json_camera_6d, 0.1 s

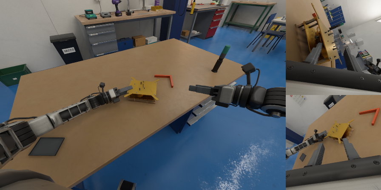R 208 -28 420, -68 -22 70, 73 -10 67, 50. L -80 -34 635, 87 -35 35, 29 -22 -93, 58. Base. Head 14 45. Camera 508, 0 -71 -71
{"right": {"position": [0.208, -0.028, 0.420], "rotation": [0.076, -0.970, -0.230, 0.733, -0.102, 0.673], "gripper": 0.050}, "left": {"position": [-0.080, -0.034, 0.635], "rotation": [-0.406, -0.909, 0.093, 0.286, -0.223, -0.932], "gripper": 0.058}, "base": [0.000, 0.000, 0.000], "head": [0.239, 0.786]}

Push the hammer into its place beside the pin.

{"right": {"position": [0.208, -0.028, 0.420], "rotation": [0.075, -0.970, -0.230, 0.732, -0.103, 0.674], "gripper": 0.050}, "left": {"position": [-0.078, -0.035, 0.635], "rotation": [-0.406, -0.909, 0.094, 0.287, -0.224, -0.931], "gripper": 0.058}, "base": [0.000, 0.000, 0.000], "head": [0.238, 0.786]}
